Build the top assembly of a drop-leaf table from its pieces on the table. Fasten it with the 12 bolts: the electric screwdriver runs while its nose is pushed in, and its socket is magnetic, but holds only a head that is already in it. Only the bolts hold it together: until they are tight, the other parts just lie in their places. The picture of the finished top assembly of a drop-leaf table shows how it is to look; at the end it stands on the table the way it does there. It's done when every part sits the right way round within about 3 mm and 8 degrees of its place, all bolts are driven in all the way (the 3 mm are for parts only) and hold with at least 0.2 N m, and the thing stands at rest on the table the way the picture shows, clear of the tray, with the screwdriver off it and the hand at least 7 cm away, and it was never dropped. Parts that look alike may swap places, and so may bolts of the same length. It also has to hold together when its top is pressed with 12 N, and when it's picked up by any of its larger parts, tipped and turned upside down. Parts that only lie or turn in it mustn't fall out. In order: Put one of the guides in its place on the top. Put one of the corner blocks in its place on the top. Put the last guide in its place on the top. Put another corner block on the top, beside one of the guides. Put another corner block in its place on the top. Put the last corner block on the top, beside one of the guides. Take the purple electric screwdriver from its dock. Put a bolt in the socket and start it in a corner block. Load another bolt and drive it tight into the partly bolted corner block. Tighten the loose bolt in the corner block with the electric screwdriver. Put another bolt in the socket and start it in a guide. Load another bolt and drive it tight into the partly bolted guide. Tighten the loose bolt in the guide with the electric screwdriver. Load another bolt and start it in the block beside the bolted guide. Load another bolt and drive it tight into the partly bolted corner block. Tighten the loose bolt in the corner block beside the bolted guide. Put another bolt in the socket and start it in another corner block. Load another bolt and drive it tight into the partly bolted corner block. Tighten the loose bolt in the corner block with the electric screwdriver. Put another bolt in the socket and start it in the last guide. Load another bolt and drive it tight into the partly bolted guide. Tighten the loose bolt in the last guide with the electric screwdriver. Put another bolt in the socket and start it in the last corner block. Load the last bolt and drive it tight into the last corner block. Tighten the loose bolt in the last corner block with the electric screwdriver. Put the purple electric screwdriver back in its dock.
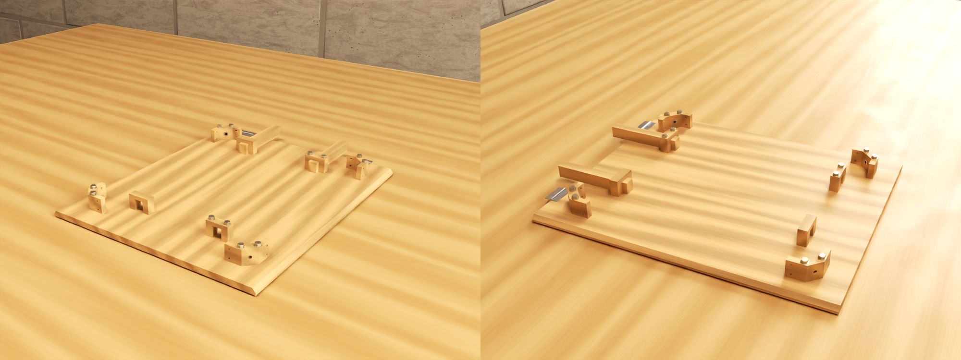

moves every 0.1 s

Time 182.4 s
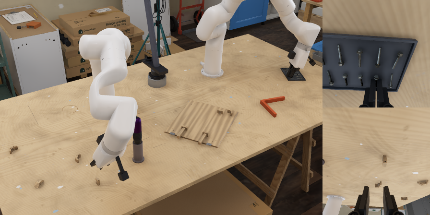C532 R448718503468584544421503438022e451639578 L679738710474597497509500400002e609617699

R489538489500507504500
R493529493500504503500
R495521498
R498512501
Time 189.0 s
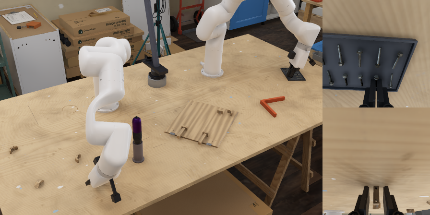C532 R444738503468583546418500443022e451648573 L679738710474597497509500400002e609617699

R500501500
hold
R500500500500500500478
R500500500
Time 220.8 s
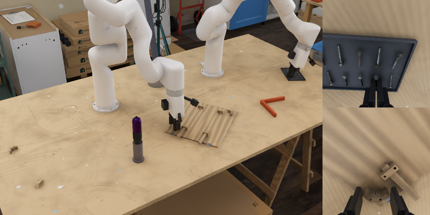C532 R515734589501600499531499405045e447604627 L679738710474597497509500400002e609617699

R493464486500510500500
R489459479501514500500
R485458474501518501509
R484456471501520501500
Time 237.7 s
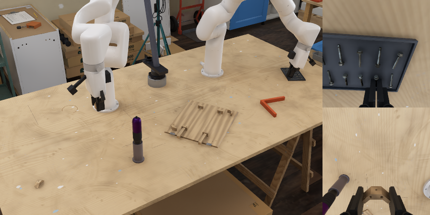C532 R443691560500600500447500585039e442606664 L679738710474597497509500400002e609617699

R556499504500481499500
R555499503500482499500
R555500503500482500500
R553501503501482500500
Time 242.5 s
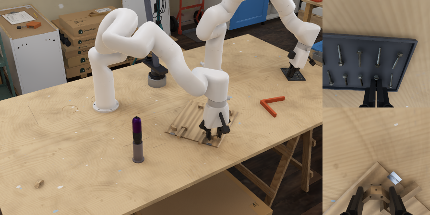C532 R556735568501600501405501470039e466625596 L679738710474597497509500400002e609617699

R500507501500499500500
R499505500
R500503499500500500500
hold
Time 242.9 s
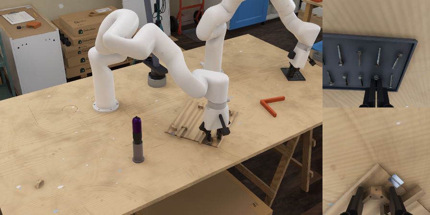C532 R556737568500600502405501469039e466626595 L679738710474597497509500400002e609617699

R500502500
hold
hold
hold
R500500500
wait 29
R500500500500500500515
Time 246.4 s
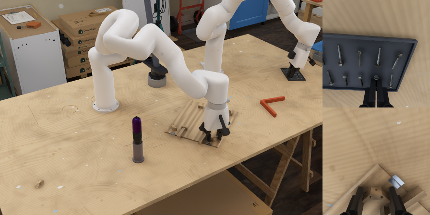C532 R556737568500600502405501469039e467626595 L679738710474597497509500400002e609617699

R500500500500500500505
hold
hold
hold
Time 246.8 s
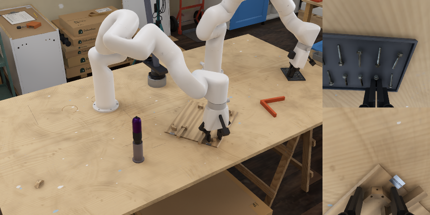C532 R556737568500600502405501469045e467626595 L679738710474597497509500400002e609617699

hold
R500499500
R500493500
R500486500
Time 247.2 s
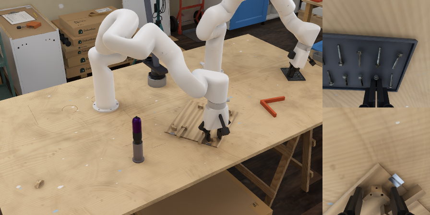C532 R556736568500600502405501469045e466626595 L679738710474597497509500400002e609617699

R496475498500502501500
R489469495501504503500
R482460489501508504500e483483509
R475456488501510505509
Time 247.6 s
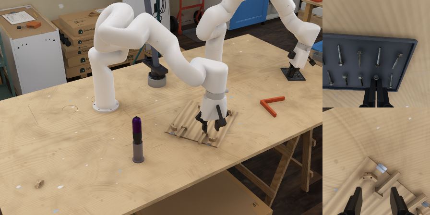C532 R550722566497600502403497477045e462621599 L679738710474597497509500400002e609617699

R472454487501511506500
R472455489502511506500
R472455489501511506500
R472455487501511506500
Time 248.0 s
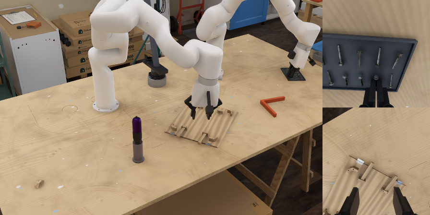C532 R539703561490599504401491492054e455613606 L679738710474597497509500400002e609617699

R473455488501511507500
R470454486501512507500
R469455487500513507500
R466459486500513508500
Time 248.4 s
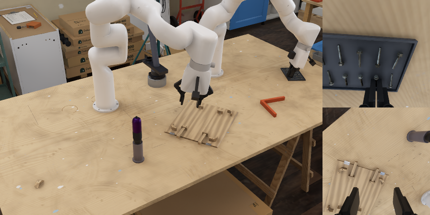C532 R526685556482598507402482509054e451609612 L679738710474597497509500400002e609617699

R462462485499514509500
R458464483499516510500
R454469481498518511500
R453477479498518511500
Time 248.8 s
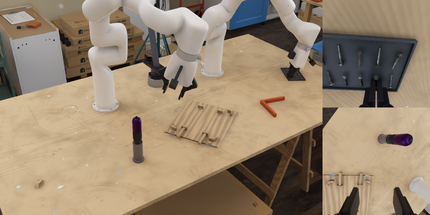C532 R509671549472595510410470531054e449608614 L679738710474597497509500400002e609617699

R451483478497518512500
R449487477496519513500
R449494478496519513500
R447498478495519513500
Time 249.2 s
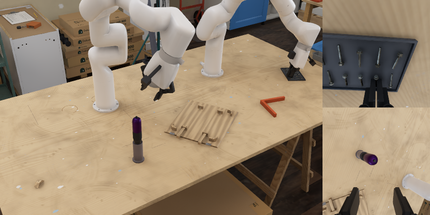C532 R488667541459590514428459555054e448608612 L679738710474597497509500400002e609617699

R446499478494518513500e493502492
R448499478493518513500
R448499477493517514500
R450500477492516514500
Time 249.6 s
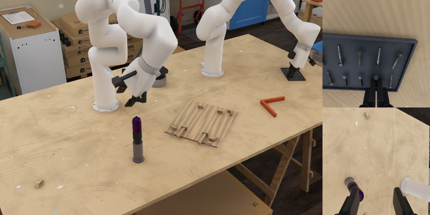C532 R466666532447583518453453575054e445609609 L679738710474597497509500400002e609617699

R449502477491516514500
R449506478491516513500
R450512479491515513500
R452515480490514513500
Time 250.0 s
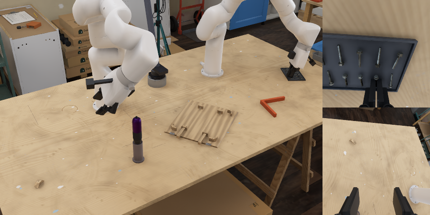C532 R445669523437574522480458588054e444611605 L679738710474597497509500400002e609617699

R457523482490513513500
R458529482490512513500
R461535483491510511500
R464537485491509510500
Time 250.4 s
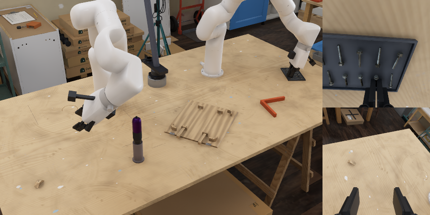C532 R428681516429566524502468595054e442614599 L679738710474597497509500400002e609617699

R466540485491508510500e494512482
R467545487493507509500
R469546487493506508500
R470546488492506508500
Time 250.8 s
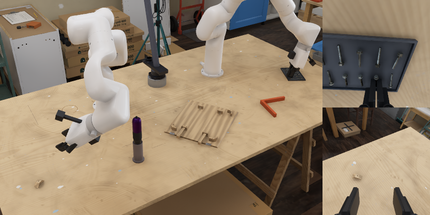C532 R414700511423559526517480596054e440621590 L679738710474597497509500400002e609617699

R472545487492506508500
R472545487492506508500
R472544487492505508500
R473543488492504508500
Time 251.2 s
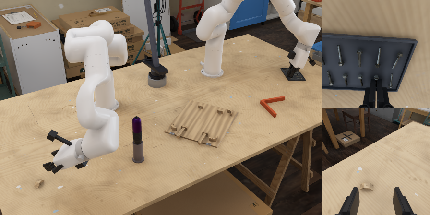C532 R402718506419552527527493596054e440631581 L679738710474597497509500400002e609617699

R475538490494504506500e495526482
R480532494495503504500
R486522496
R493518500499499501500
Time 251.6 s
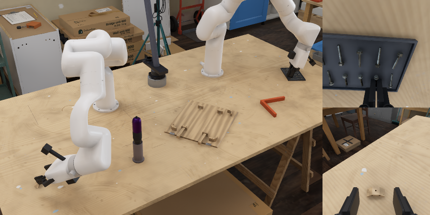C532 R394730503417549527531500595054e438640575 L679738710474597497509500400002e609617699

R496509501
hold
hold
hold
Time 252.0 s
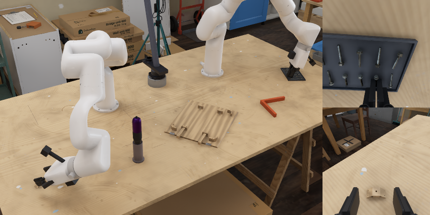C532 R394731504417548527531500595054e438641574 L679738710474597497509500400002e609617699

R500500500
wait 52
R498502501
R495507502
R493511503500501500500
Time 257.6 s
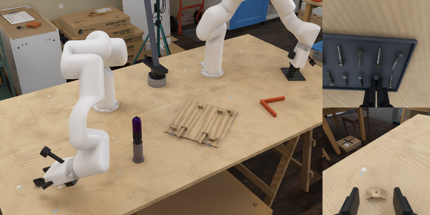C532 R392733504417548527531500595054e438641574 L679738710474597497509500400002e609617699

R493513503
R494511501
R495509501
R496506501
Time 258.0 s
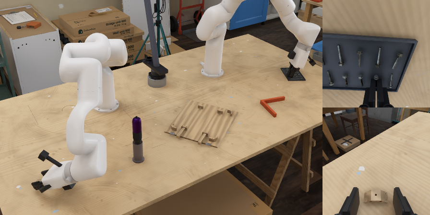C532 R390737505417548528531500595054e437643573 L679738710474597497509500400002e609617699

R498503500
hold
R500501500
R501501500
R500502500
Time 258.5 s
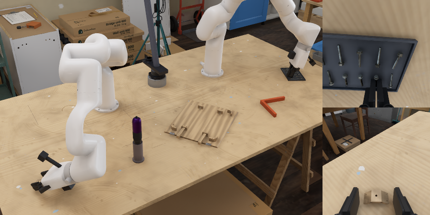C532 R390738505417548527531500595054e437644573 L679738710474597497509500400002e609617699

hold
hold
R500500500500500500460
R500500500500500500460
R500500500500500500460
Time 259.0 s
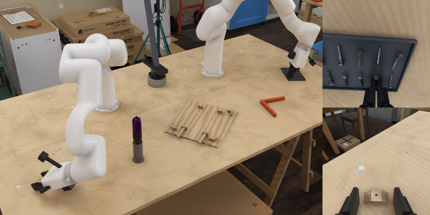C532 R390738505417548527531500595053e437644573 L679738710474597497509500400002e609617699

hold
R500500500500500500460
R499501500500500500460
hold
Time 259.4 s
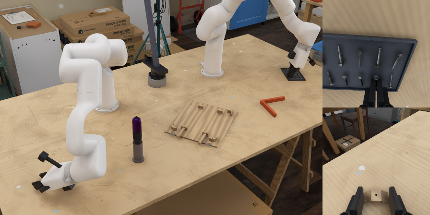C532 R390738505417549527531500595040e437644573 L679738710474597497509500400002e609617699

hold
hold
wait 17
R499498500
R499492500
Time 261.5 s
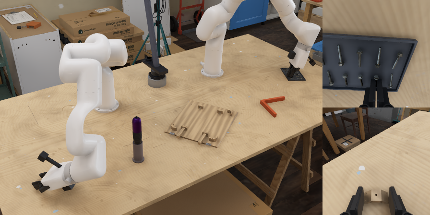C532 R389738505417548527531500595039e437644573 L679738710474597497509500400002e609617699

R502483502502499499500
R507474506505496496500
R515470513510492493500e496468519
R522468521516487489500
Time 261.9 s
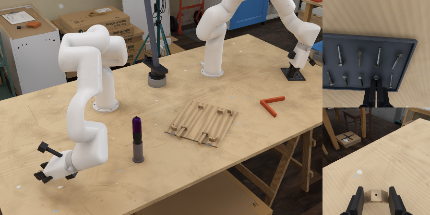C532 R393727509418552525523489597039e436635578 L679738710474597498509500400002e609617699

R529467527520484487500
R532465528521482486500
R530466528522481486500
R531464529522480486500
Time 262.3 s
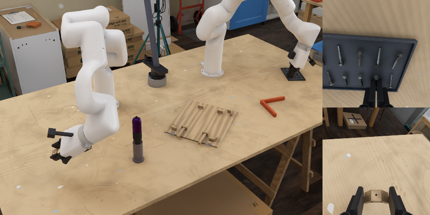C532 R406713520423561520491459591039e436619592 L679738710474597498509500400002e609617699

R533464530521479486500
R532467531521479487500
R531471531521478487500
R533476532520476487500
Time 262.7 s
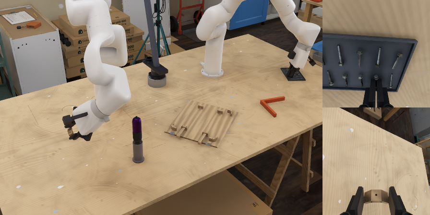C532 R420700532430570515455441567039e437608611 L679738710474597498509500400002e609617699

R534480531519475488500
R534483531519474488500
R533485531519474488500
R532488532518473489500
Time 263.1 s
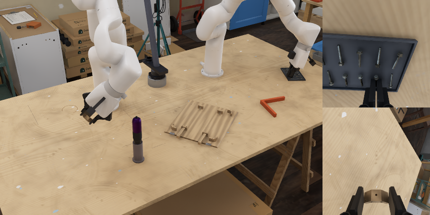C532 R434693545438578509426438527039e438603629 L679738710474597498509500400002e609617699

R532492531516473490500
R532494532516472490500
R533495531515471490500
R531497530514471491500
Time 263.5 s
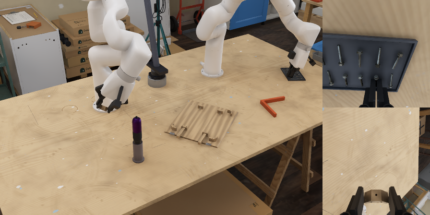C532 R448691558446584503417448481039e438602645 L679738710474597497509500400002e609617699

R531499530514470492500e495504533
R533500530513469492500
R533502530512470493500
R534501531511469493500
